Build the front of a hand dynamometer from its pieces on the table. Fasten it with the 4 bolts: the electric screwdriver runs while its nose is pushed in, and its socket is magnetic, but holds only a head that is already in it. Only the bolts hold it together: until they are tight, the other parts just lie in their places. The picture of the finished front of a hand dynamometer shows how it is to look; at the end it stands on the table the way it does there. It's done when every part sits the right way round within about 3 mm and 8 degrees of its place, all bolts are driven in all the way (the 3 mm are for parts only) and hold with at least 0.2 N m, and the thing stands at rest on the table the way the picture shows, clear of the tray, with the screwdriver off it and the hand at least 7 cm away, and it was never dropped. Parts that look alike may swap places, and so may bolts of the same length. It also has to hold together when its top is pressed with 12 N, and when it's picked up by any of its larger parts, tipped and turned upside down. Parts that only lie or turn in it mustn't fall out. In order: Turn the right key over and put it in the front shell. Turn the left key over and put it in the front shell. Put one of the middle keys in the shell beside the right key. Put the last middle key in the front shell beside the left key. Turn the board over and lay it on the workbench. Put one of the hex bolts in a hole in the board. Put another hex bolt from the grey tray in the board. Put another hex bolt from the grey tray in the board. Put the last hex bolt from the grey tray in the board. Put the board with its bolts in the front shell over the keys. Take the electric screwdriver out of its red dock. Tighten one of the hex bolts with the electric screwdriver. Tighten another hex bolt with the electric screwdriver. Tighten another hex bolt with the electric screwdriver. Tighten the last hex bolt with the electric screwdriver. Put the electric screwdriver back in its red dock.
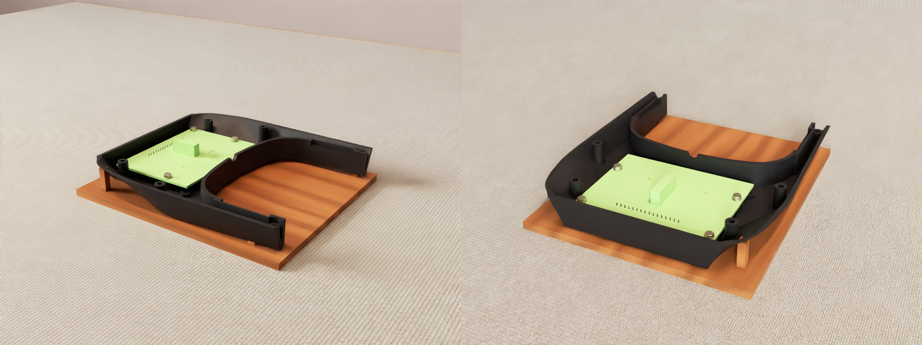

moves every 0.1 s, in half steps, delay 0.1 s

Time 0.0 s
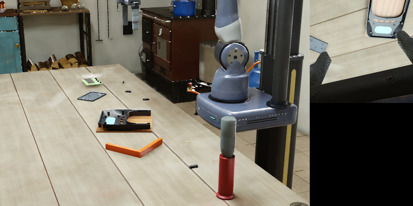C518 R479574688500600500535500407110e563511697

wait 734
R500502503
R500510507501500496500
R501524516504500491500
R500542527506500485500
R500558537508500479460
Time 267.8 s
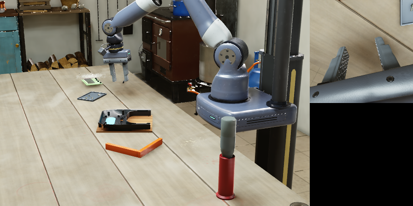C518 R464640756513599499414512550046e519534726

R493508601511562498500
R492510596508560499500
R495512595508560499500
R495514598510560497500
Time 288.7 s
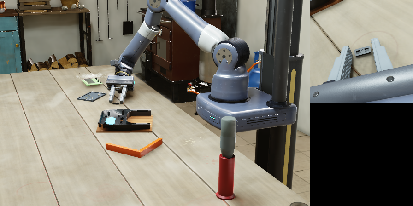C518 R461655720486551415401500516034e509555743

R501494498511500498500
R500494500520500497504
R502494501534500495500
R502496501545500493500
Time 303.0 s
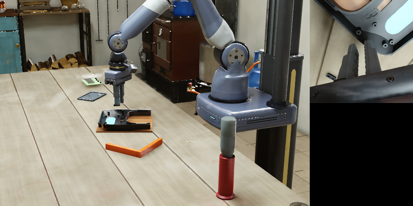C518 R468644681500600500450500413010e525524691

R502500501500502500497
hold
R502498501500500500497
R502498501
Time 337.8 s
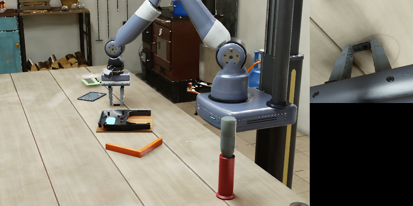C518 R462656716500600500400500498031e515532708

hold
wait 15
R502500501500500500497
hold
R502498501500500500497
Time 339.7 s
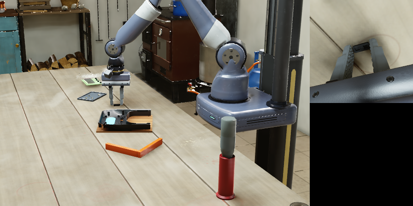C518 R463656716500600500400500498028e515532708

R500498500
R500500500500500500497
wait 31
R503498500
R501492498
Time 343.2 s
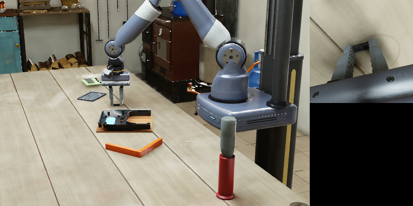C518 R463656715500600500400500498026e515532708

R501484496500496500500
R502476484500486500500
R505472469500474500500
R509468454500460500500
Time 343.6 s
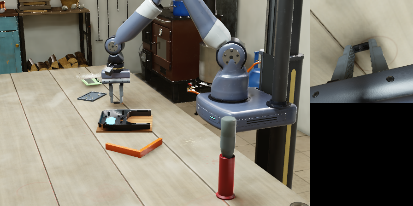C518 R463652712500600500401500488026e518529705

R511464441500448500500
R512470432500442500500
R512478429500438500500
R515484429500438500500
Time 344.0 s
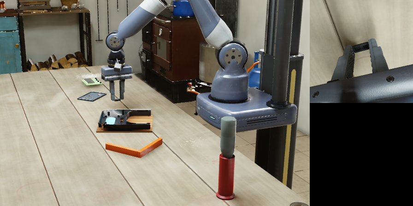C518 R465645696500600500418500443026e523525698

R519490427500438500500
R516494427498438499500
R513496428498438499500
R513500428500440500500
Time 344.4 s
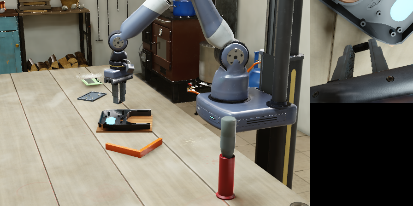C518 R468644682500600500448500415026e526524691

R516506430500440500500
R515512439498444499500
R512514447498452499500
R507512460497464500500
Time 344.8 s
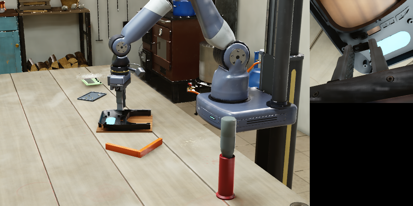C518 R471646668500600500487500401026e525525684

R504510474499476502500
R504506488500488500500
R502502497
hold
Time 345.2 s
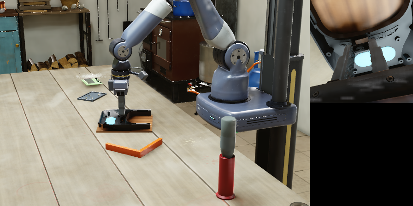C518 R472648664500600500499500400026e525526682

hold
R502498501
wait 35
R500500500
R499504502
R499508502
R500514500
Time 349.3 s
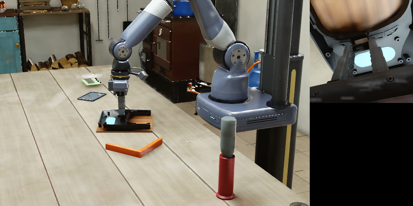C518 R471649664500600500499500400026e524527682

R500516500
R500516500
R499512502
R499508502
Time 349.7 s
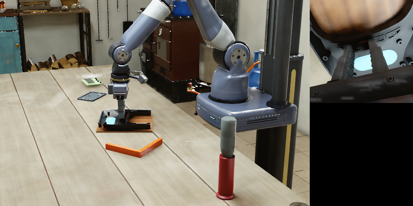C518 R471652664500600500499500400026e522528681

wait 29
R500500500
hold
R502502501
hold
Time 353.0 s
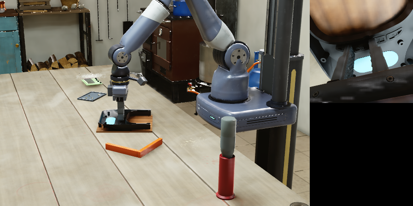C518 R471653664500600500499500400026e521529681

R502502501
R502502501
hold
hold
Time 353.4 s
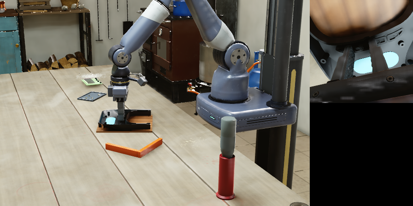C518 R471654664500600500499500400026e521529681

hold
hold
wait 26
R502502501
hold
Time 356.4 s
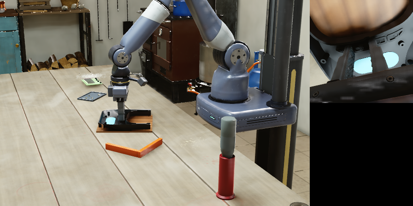C518 R471654664500600500499500400026e521529681

hold
hold
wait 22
R503502502
hold
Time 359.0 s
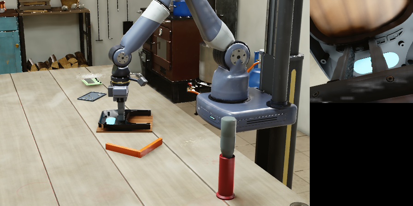C518 R471654664500600500499500400026e521529681

hold
hold
R503498502
hold
hold
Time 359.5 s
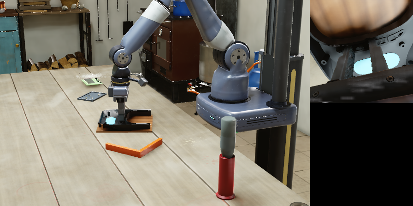C518 R472654664500600500499500400026e521529681

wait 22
R502500501500500500505
hold
hold
hold
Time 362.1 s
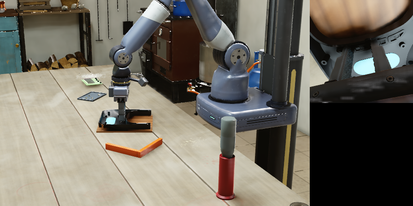C518 R472654664500600500499500400031e521529681

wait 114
R499494502
R499488502
R499478502
R498468503500502500500
R493464520503506502500
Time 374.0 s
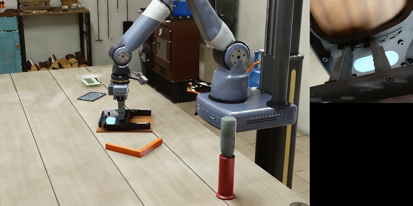C518 R471649665500600500498500400031e523527682

R486466539508510503500
R480468565511516505500
R475472586514524508540
R472476599517528510540
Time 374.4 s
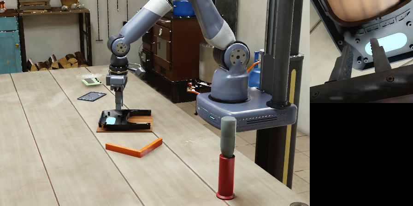C518 R467643675497600506488506401031e526524687

R472480603519528511540
R472488603519530514540
R469496606518530516540
R466500607518528516540
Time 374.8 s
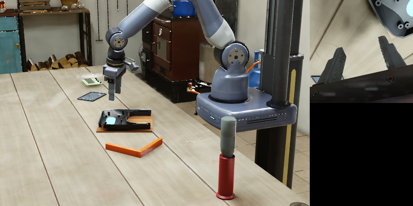C518 R460640700490597522463517409070e526524693

R464500607518528516534
R465500606517528517500
R464500610517528520500
R462500606517528520500
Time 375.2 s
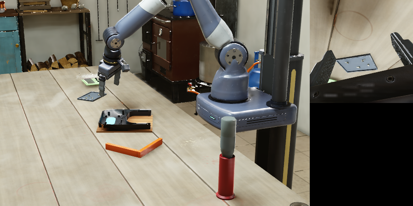C518 R454640721486593535445522420101e521527700

R464500603516526522500
R466500601515526523500
R467502602515526523500
R468504605515524523500
